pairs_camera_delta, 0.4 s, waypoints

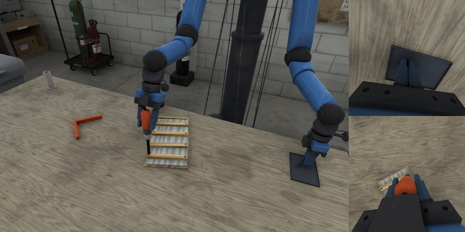R -99 31 801, -16 95 27, -93 -24 29, 39. L 520 177 875, 0 81 58, -26 56 -79, 6. Base. Camera 665, 1 -82 -58

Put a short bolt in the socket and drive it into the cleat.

R: position x=-1 y=+4 z=+3 rotation rx=+0.1 ry=-0.2 rz=+0.4 grip=-37 | L: position x=-2 y=+1 z=+0 rotation rx=+0.1 ry=-0.1 rz=-0.1 grip=+1 | base forward=+0 left=+0 turn_left=+0.0
